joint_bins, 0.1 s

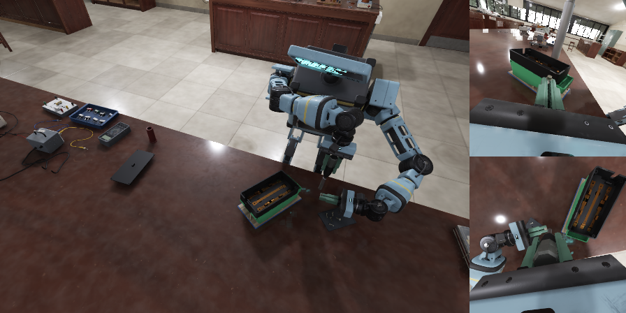R joints 136 -9 -83 55 -89 99 -114, 564 91 325, 20 -1 -98, -3 -100 0, 29. L joints 85 44 -68 80 -26 57 -94, 561 114 145, 0 -99 -11, -100 0 0, 4. Torso joints 383. Base. Camera 1265 -18 1009, -65 -26 -72, -39 92 1

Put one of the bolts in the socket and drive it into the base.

127 127 128 127 128 127 128 44 128 127 128 128 128 128 128 1 128 128 128 128
